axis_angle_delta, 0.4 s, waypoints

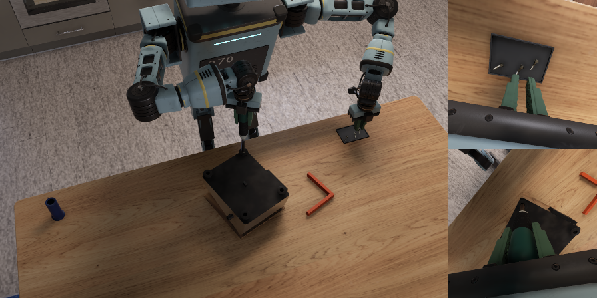R 373 -59 1069, 0 0 -100, 51 86 0, 33. L 349 442 820, 0 0 -100, 2 100 0, 14. Base. Camera 1402 -428 2300, -59 17 -79, 31 95 -2

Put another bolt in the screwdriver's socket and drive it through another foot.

right position: 3.7 5.8 6.5; rotation: 0.67 -0.74 0.03 0.3; gripper: 0.0
left position: -1.3 1.9 -0.1; rotation: -0.03 -0.06 1.00 0.4
base: 0.0 0.0 0.0
